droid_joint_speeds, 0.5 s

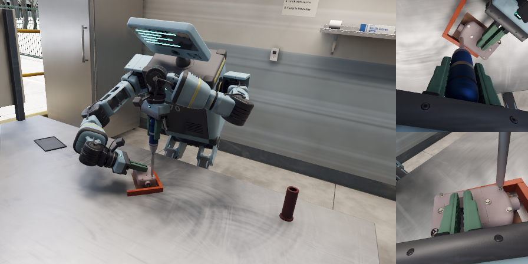R joints 93 15 -69 58 -52 89 -95, 498 11 52, -59 72 -37, 77 64 1, 7. L joints 122 18 -71 88 89 -108 -140, 530 62 217, 1 -1 -100, -49 -87 0, 33. Torso joints 345. Base. Camera 1410 498 603, -90 -28 -35, -33 94 10

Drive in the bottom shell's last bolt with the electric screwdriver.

[0.00, 0.00, 0.00, 0.00, 0.00, 0.00, 0.00, 1.00, -0.02, 0.01, -0.01, 0.01, -0.02, 0.02, -0.01, 1.00, 0.000, 0.000, 0.000, 0.000]
